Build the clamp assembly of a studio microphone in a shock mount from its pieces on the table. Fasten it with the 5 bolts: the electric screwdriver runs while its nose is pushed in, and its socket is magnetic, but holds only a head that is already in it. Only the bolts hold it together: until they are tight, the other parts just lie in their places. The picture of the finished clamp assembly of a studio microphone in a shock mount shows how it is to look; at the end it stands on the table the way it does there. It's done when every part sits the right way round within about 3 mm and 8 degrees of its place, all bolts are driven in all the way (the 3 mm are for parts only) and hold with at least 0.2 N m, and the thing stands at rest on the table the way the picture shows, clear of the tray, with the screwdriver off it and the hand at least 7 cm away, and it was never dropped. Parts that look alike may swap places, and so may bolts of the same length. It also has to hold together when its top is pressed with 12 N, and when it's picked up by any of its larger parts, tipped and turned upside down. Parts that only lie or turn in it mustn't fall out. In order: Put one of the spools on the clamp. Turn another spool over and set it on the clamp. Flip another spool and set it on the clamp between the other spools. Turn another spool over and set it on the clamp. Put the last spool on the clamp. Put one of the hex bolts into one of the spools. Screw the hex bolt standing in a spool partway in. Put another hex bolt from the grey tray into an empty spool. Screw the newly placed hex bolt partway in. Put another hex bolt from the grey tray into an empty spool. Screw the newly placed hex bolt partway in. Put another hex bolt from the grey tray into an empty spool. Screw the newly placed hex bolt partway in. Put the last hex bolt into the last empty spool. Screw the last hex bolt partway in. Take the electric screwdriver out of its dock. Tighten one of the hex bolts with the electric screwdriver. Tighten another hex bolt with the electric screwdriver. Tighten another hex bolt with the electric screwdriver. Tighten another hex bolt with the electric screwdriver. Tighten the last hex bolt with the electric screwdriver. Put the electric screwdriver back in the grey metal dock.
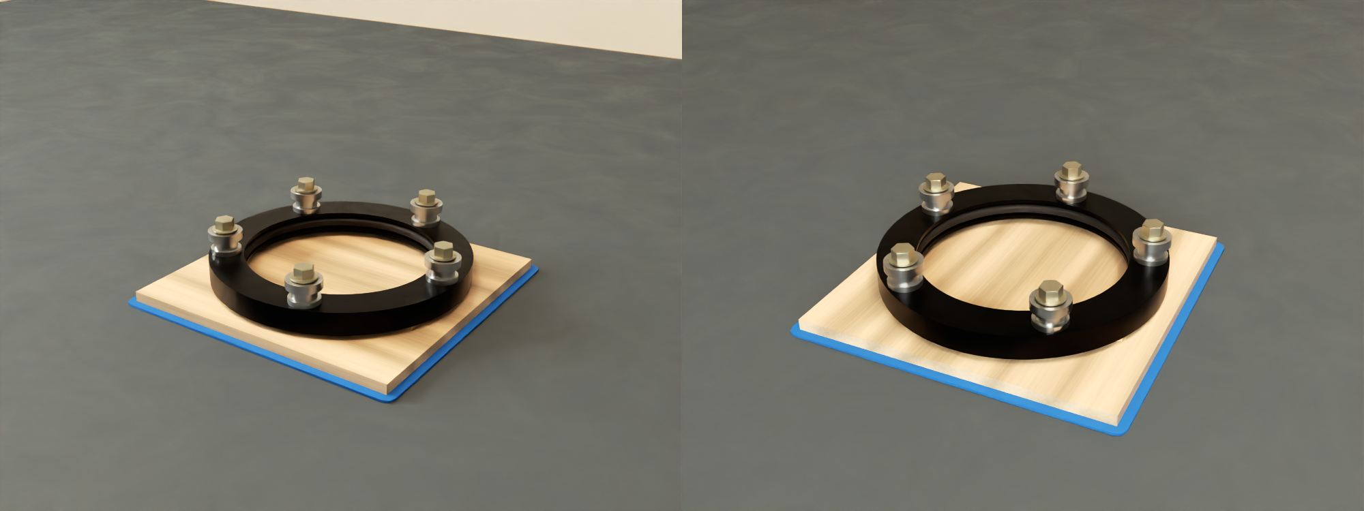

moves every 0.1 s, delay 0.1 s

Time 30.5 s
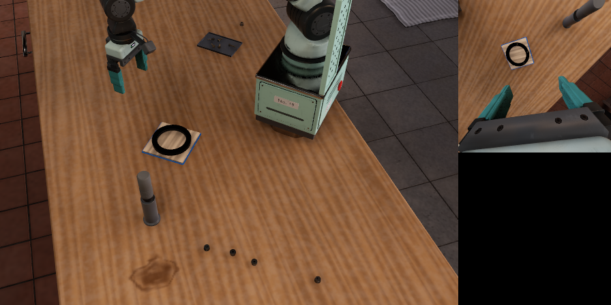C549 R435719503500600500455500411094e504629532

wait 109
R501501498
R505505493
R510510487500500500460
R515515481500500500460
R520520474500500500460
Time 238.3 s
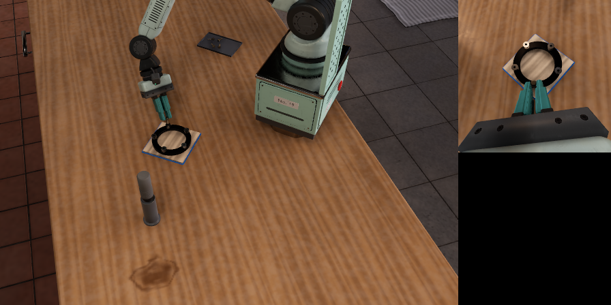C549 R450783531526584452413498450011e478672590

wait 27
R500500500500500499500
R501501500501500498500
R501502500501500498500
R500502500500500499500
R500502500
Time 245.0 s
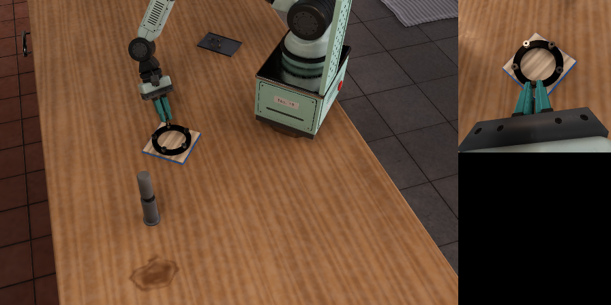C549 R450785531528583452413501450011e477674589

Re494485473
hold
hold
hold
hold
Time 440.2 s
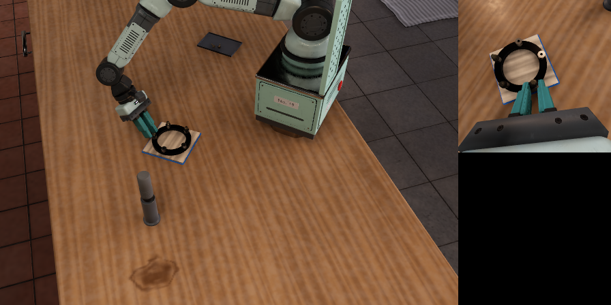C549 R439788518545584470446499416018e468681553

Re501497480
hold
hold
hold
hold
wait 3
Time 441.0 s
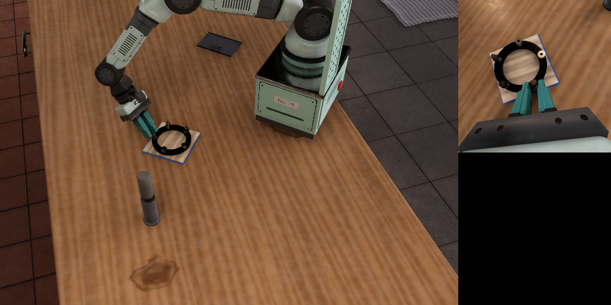C549 R439788518545584470446499416018e468680548

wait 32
R500499500501495501500
R500499499503484505500
R500498498504473509506
R501497498504465513500
R501497497503459515500
R501497497502457516500
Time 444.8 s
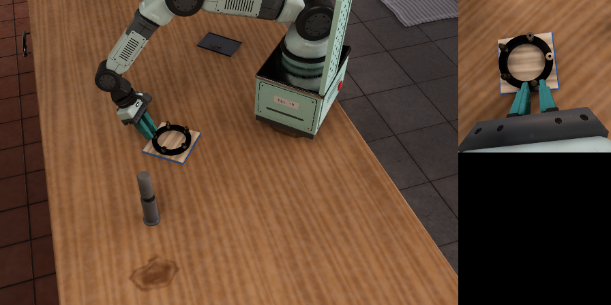C549 R439787518538592496492499400024e471674537

R501498498499455516500
R501497499497455515500
R502498499495455512500
R502498499494453511500
R502499500493454508500
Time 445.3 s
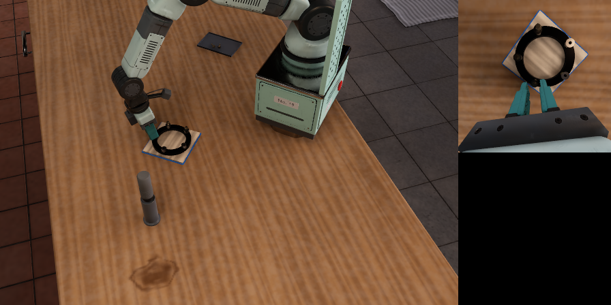C549 R440786517512599510562500421024e477662533

R502499500492453506500
R501499501492453504500
R501499501494453502500
R501499500496453501500
R501500500497453500500
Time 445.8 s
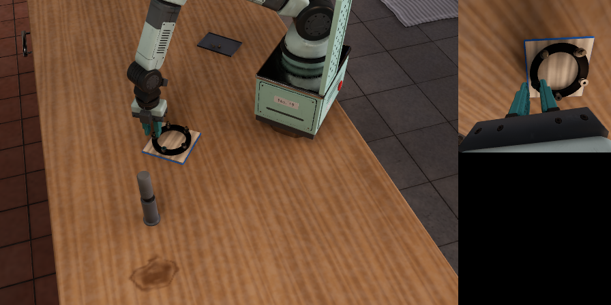C549 R441786517499600501600501494024e476659545

R500500501499452500500
R500501500500452500500
R500501500500452500500
R500500501500452500500
R500500500500453500500
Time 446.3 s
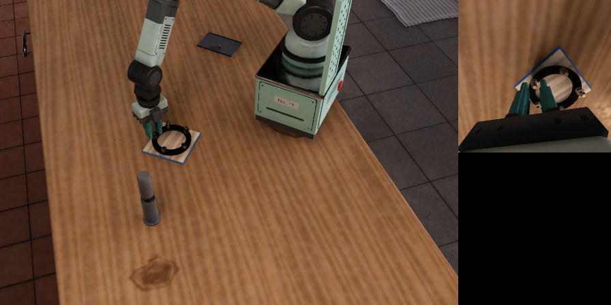C549 R441786517500600498569501573024e474663557

R500500500500453500500
R500500500500452500500
R500500500500452500500
R500500500500452500500
R500501501500452500500
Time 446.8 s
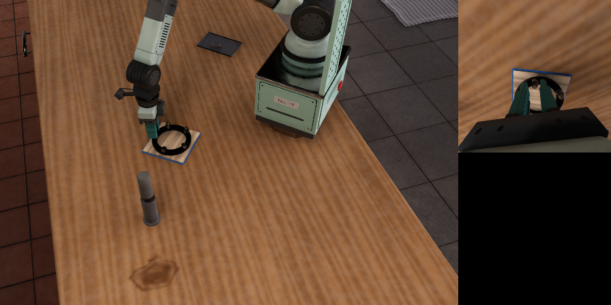C549 R441786517502600499489501599024e472669565

R500500501500454500500
R500500501500458500500
R500500500500468500500
R500500500500484500500
hold
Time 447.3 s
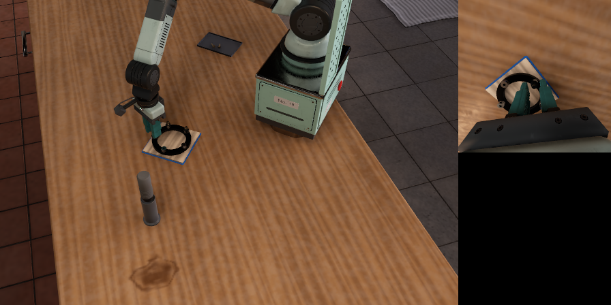C549 R441786517502600500427501569024e472672569

hold
R500500500500500500500
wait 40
R501501499500500502500
R501501499500500505496
hold
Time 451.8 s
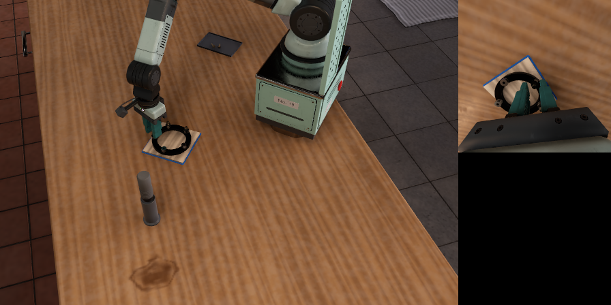C549 R441786517499600501427499568024e472671568

R500500499500500502500
R500500500500500501496
hold
R500500500500500500496
hold
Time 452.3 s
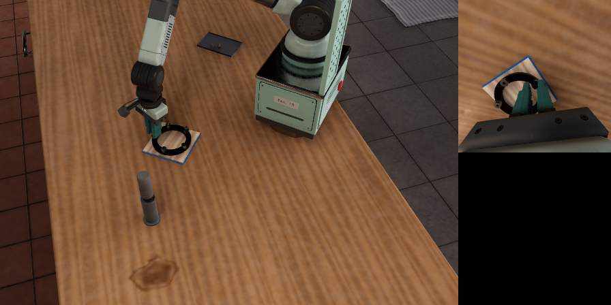C549 R441786517497600501426497568012e472670567

R500500500500500500497
hold
R500500500500500500497
hold
hold
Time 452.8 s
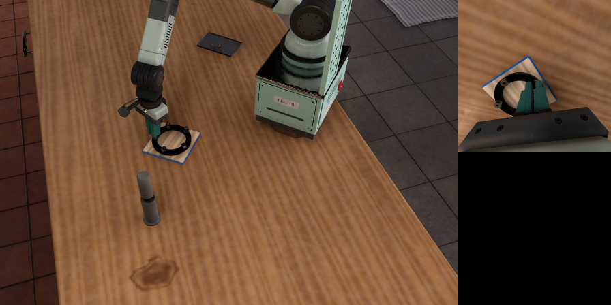C549 R441786517497600501426497568007e472670567

hold
R499500500500500499500
R499500500500500497500
hold
hold
hold
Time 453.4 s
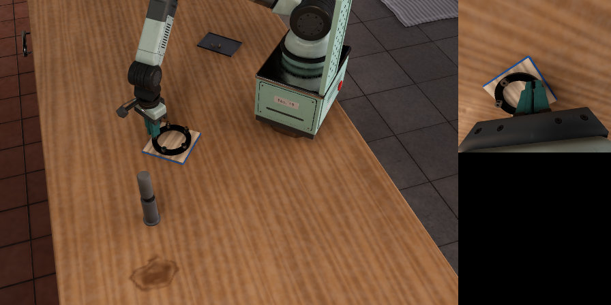C549 R441786517499600501426499568007e472671568

hold
hold
Re502491489
hold
hold
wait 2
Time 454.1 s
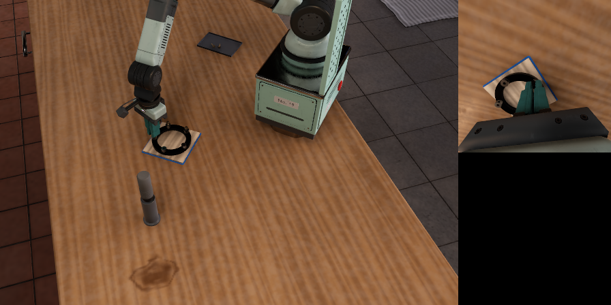C549 R441786517499600500426499568007e472669565

R500501500
R500502500499506499500
R500503500499515499500
R500503500499526500500
R500503499499535500500
R500502499499542500500
R500502499499547500500
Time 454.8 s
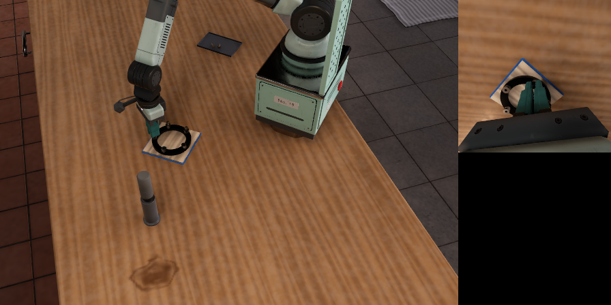C549 R441786517500600499459501591007e473667562

R500502499499549500500
R500502499499549500500
R500502499499550500500
R500502499499550500500
R500502499498549500500
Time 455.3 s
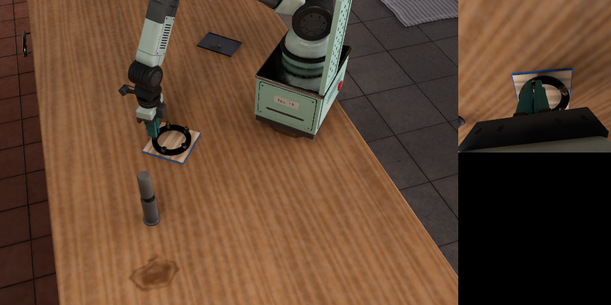C549 R441786517499600498544502590007e475662553

R500502499498550500500
R500502499499549499500
R500502499499549499500
R500502499499550500500
R499502499498549500500
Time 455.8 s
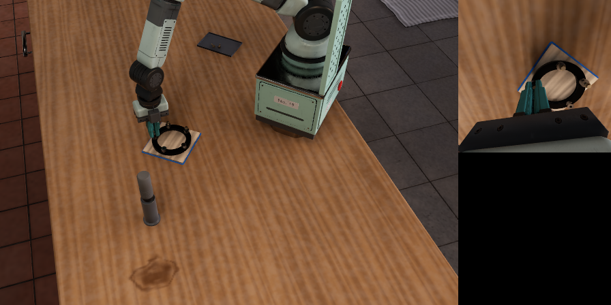C549 R441786517498600498597503524007e477658543

R499502499498551500500
R499502500499550500500
R499501500499549500500
R499502500498549500500
R500502500498550500500
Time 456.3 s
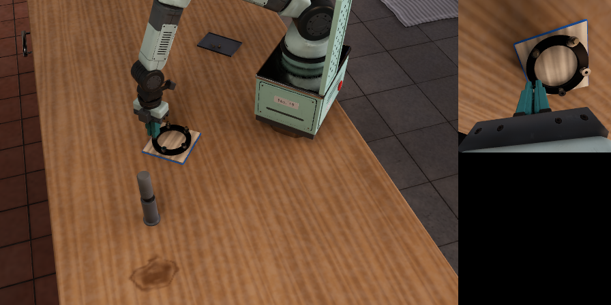C549 R441786517497600499580502440007e479657534

R500501500499550500500
R500501500499551500500
R500501500499549500500
R500502500499549500500
R500502500499550500500
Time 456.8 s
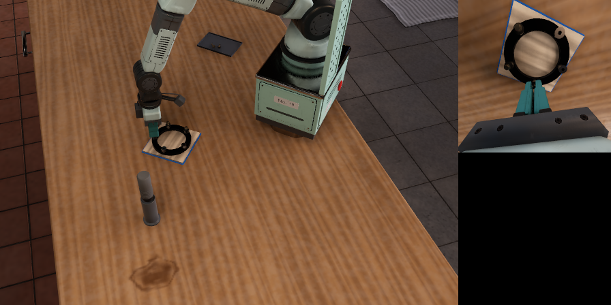C549 R441786517497600500504500400007e482657525

R500502500499549500500
R500501500499549500500
R500501500499550500500
R500501500499549500500
R500501500499549500500
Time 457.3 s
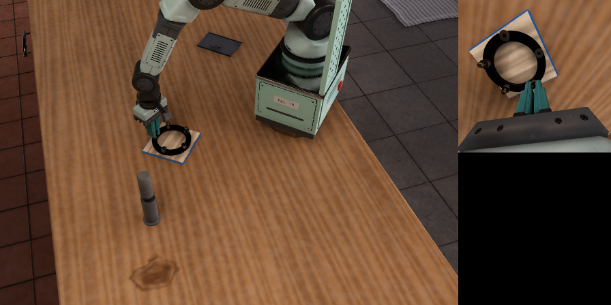C549 R441786517498600501425499434007e485658517

R501501499499549500500
R501501499499549500500
R500501499499549500500
R500501499499549500500
R500501499499549500500
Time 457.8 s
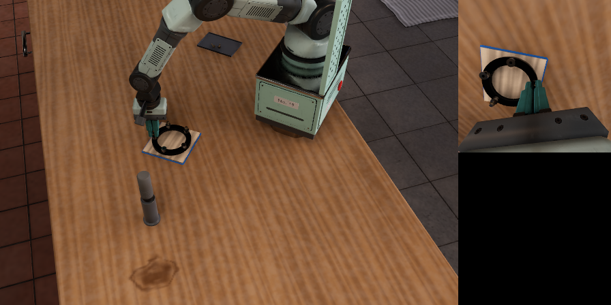C549 R441787517499600500402499517007e488661508

R500501499499548500500
R500500499499549500500
R500500499499549500500
R500500499499548500500
R500500499498546500500
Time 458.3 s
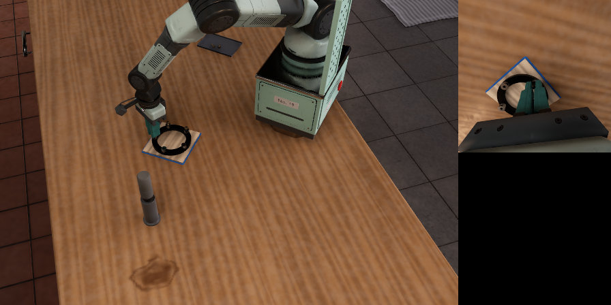C549 R441787517500600499450500587007e491665501

R500500499498541500500
R499500499499534500500
R499500499500523500500
R499500499500512500500
hold
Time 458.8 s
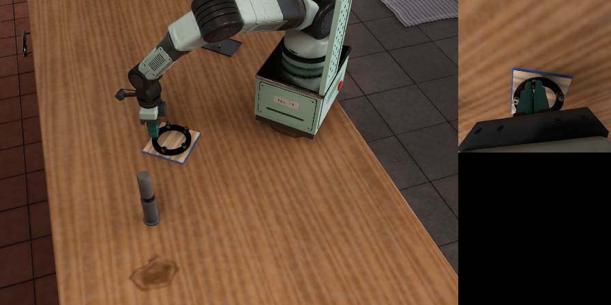C549 R441787517500600498508502600007e493668497

hold
hold
Re496495508
hold
hold
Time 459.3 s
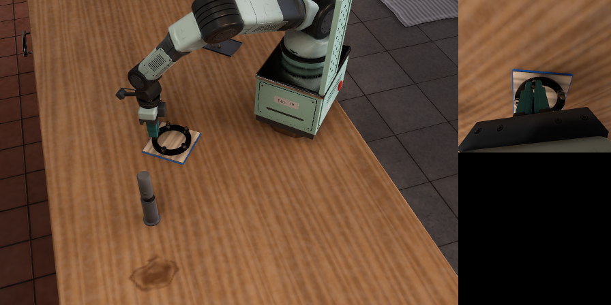C549 R441787517500600498510502600007e492666499

hold
R500499499
hold
hold
hold
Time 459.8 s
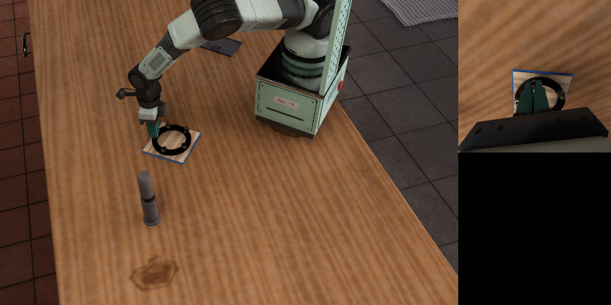C549 R441787517500600498509502600007e492666499

hold
hold
hold
Re498496505
hold
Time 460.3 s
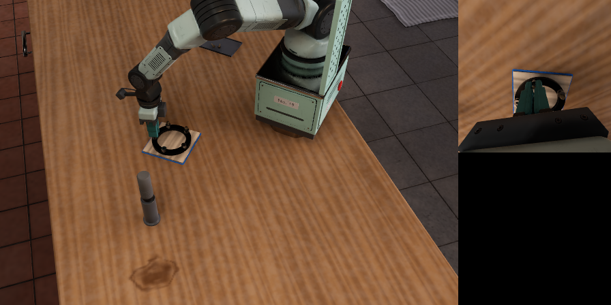C549 R441787517500600498509502600007e492666500

hold
R500499500
hold
hold
hold
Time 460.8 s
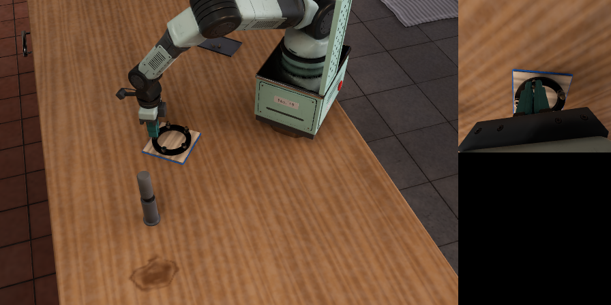C549 R441787517500600498509502600007e491666500

hold
hold
hold
hold
hold
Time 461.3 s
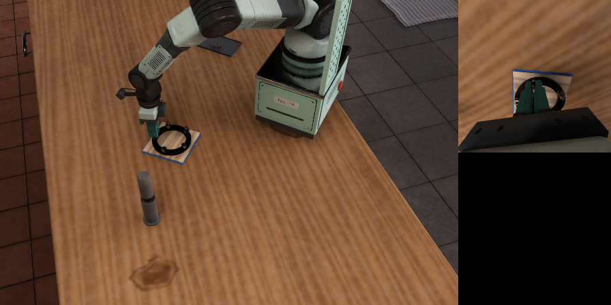C549 R441786517500600498509502600007e491665500

hold
hold
hold
hold
hold
